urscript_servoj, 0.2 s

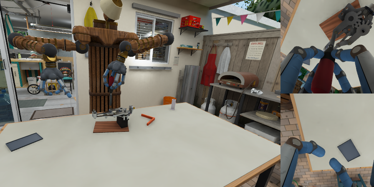R joints 81 92 -97 125 87 -83 90, 520 -419 239, 0 0 -100, 71 -71 0, 22, tips 0 -20 163, 146 0 158, 0 21 163, -146 0 157. L joints 31 105 -100 112 104 -57 -10, 596 -54 309, 0 -33 -95, -4 94 -33, 33, tips 0 27 177, 25 1 177, 0 -25 176, -25 1 177. Torso joints 348. Base. Camera 1549 -221 540, -89 36 -27, 36 93 7
servoj([1.4082, 1.5997, -1.6909, 2.1837, 1.5215, -1.4542, 1.5632]) # right
rq_move(227) # right
set_thumb([0.000, -0.020, 0.163]) # right
set_index([0.146, 0.000, 0.158]) # right
set_middle([0.000, 0.021, 0.163]) # right
set_ring([-0.146, 0.000, 0.157]) # right
servoj([0.5324, 1.8357, -1.7431, 1.9615, 1.8201, -0.9874, -0.1775]) # left
rq_move(213) # left
set_thumb([0.000, 0.027, 0.177]) # left
set_index([0.025, 0.001, 0.177]) # left
set_middle([0.000, -0.025, 0.176]) # left
set_ring([-0.025, 0.001, 0.177]) # left
set_torso([0.348])
set_base([0.000, 0.000, 0.0000])

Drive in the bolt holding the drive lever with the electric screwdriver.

set_index([0.145, 0.000, 0.158]) # right
set_middle([0.000, 0.020, 0.163]) # right
set_ring([-0.147, 0.000, 0.157]) # right
servoj([0.5265, 1.8413, -1.7532, 1.9711, 1.7949, -0.9810, -0.1578]) # left
rq_move(232) # left
set_thumb([0.001, 0.002, 0.161]) # left
set_index([-0.005, 0.002, 0.158]) # left
set_middle([0.001, 0.003, 0.160]) # left
set_ring([0.000, 0.001, 0.163]) # left
set_base([0.000, 0.000, -0.0002])
